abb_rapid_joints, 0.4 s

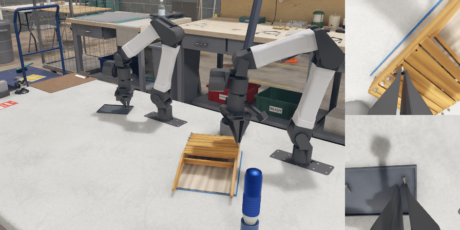R joints -74 -14 141 52 90 -109, 80 -514 20, 1 -3 -100, -58 81 -3, 10. L joints 56 -12 121 67 90 -67, 215 145 97, 5 -6 -100, 84 -54 7, 6. Camera 1151 657 618, -71 -59 -38, -64 77 -2
T_ROB_R: MoveAbsJ [-73.7,-14.3,140.5,51.8,89.7,-109.5], vmax, fine, tool0;
T_ROB_R: g_MoveTo 9.6;
T_ROB_L: MoveAbsJ [55.8,-12.5,121.0,67.2,90.3,-66.9], vmax, fine, tool0;
T_ROB_L: g_MoveTo 6.1;

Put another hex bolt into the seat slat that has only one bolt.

T_ROB_R: MoveAbsJ [-73.7,-12.4,140.3,52.0,89.8,-109.5], vmax, fine, tool0;
T_ROB_L: MoveAbsJ [55.8,-9.7,121.0,67.2,90.3,-66.6], vmax, fine, tool0;
T_ROB_L: g_MoveTo 2.0;
